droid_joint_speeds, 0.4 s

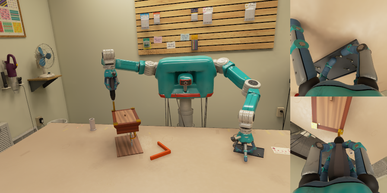R joints 72 90 -51 96 -77 104 -54, 421 -467 354, 0 0 -100, -18 -98 0, 25, tips 0 -19 122, 19 0 122, 0 19 123, -18 0 122. L joints 60 38 -65 53 -105 74 -75, 565 311 2, 0 0 -100, -18 -98 0, 21, tips 0 17 111, 96 0 109, 0 -17 111, -93 0 112. Torso joints 450. Base. Camera 1654 -11 643, -95 -19 -27, -17 98 -7

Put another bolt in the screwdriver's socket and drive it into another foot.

[-0.01, 0.00, 0.00, 0.00, 0.00, -0.01, 0.00, 0.92, 0.000, 0.000, 0.000, 0.000, 0.000, 0.003, 0.000, 0.000, 0.000, 0.000, 0.000, 0.000, 0.00, 0.00, 0.00, 0.00, 0.00, 0.00, 0.00, 0.90, 0.000, -0.010, 0.000, 0.000, 0.000, 0.000, 0.000, 0.011, 0.001, 0.000, 0.000, 0.000, 0.000, 0.000, 0.000, 0.000]
